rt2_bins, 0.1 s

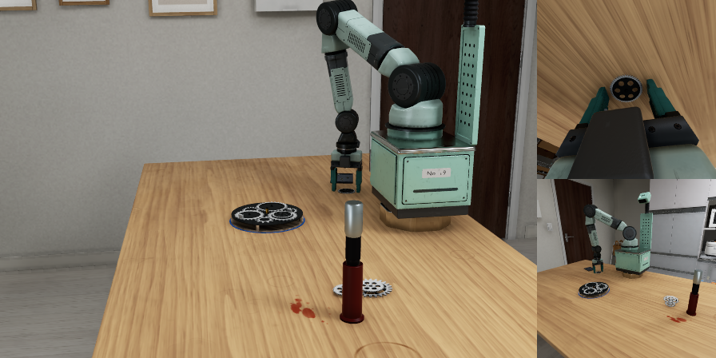R 119 -323 13, 0 0 -100, 92 -38 0, 70. Camera 613 1656 594, -11 -96 -26, -99 12 -2

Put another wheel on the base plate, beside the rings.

0 128 128 128 128 128 128 66
